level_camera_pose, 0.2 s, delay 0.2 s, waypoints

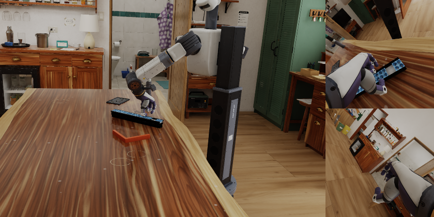R 174 271 2722, -26 87 42, -68 -47 56, 26, tips 16 19 106, 17 76 107, 6 44 74, -10 40 66, -21 39 60. L -46 522 1668, 6 100 -4, -52 -1 -86, 26, tips 16 -18 106, 16 -76 107, 6 -43 74, -10 -40 66, -21 -39 59. Base. Camera 574, 1 28 96, 100 -5 0
R543568930474587542432453556026t500500500i500500500m500500500r500500500l500500500 L488631667506600496448499414026t500500500i500500500m500500500r500500500l500500500 B500500500

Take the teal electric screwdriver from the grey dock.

R544568930474587542432453556026t500501500m500500499r500501500 L488628667505600497449499414026l500500499
